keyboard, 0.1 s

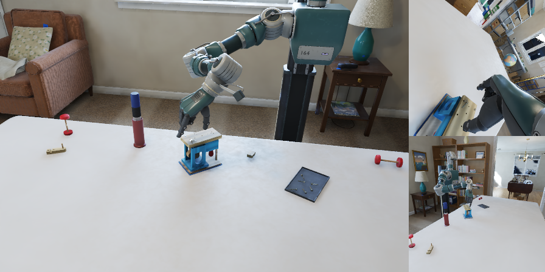R -32 514 900, -11 98 18, -85 0 -52, 56, tips 15 -3 124, 16 94 127, 6 44 74, -10 40 66, -21 39 59. Base. Camera 662, 1 51 86, 100 -1 0

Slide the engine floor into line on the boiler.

> d2 r1 w3 q5 x4
